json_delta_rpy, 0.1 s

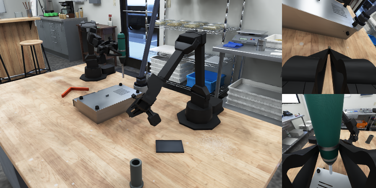R 235 104 312, -24 92 -31, 97 25 0, 37. L 289 257 76, -36 -71 -60, -92 17 34, 2. Camera 943 953 587, -64 -65 -41, -71 71 -2

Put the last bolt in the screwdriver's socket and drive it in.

{"right": {"grip": 0.41}, "left": {"position": {"x": -5.5, "y": -19.1, "z": 6.2}, "rotation": {"roll": -4.9, "pitch": -0.2, "yaw": -2.6}, "grip": 0.00}}
